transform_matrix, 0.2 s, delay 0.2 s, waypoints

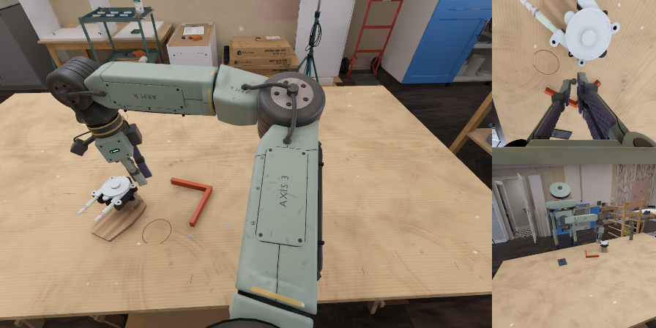R 659 238 127, 4 -13 -99, 96 28 0, 11. Base. Camera 239 -3 553, 73 -3 -68, -4 -100 0
matrix: -0.281 0.959 0.036 0.659 0.951 0.283 -0.126 0.238 -0.131 -0.001 -0.991 0.127; gripper: 0.011
base: 0.000 0.000 0.000

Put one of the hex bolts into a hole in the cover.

matrix: -0.098 0.995 0.010 0.664 0.993 0.099 -0.071 0.264 -0.071 0.003 -0.997 0.125; gripper: 0.000
